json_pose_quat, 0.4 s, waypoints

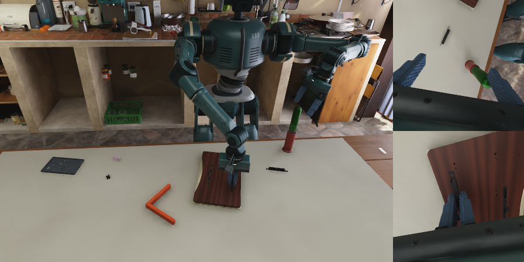R 550 -90 822, 0 2 -100, -24 -97 -1, 7. L 375 217 1048, 1 -32 -95, -100 0 -1, 108. Base. Camera 1274 -316 1543, -83 10 -55, 10 99 2
{"right": {"position": [0.550, -0.090, 0.822], "rotation": [0.008, -0.993, 0.120, 0.002], "gripper": 0.007}, "left": {"position": [0.375, 0.217, 1.048], "rotation": [0.112, 0.699, -0.697, 0.116], "gripper": 0.108}, "base": [0.000, 0.000, 0.000]}

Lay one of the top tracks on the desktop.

{"right": {"position": [0.551, -0.092, 0.811], "rotation": [0.005, -0.993, 0.120, -0.002], "gripper": 0.004}, "left": {"position": [0.332, 0.286, 1.044], "rotation": [0.019, 0.709, -0.705, 0.020]}}
